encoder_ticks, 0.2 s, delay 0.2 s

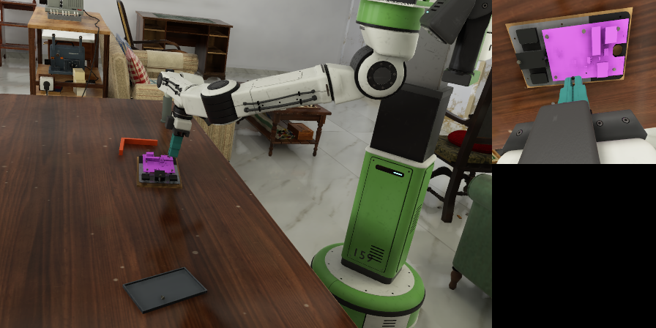R joints 59 68 81 62 -58 -86 -82, 316 -605 72, 12 -10 -99, -63 -78 0, 5. Torso joints 428. Base. Camera 1428 366 629, -79 -49 -36, -57 81 13
2715,2820,2972,2759,1392,1070,1119,5,428,0,0,2048

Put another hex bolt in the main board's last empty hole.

2756,2830,2998,2740,1418,1108,1131,0,430,0,0,2048
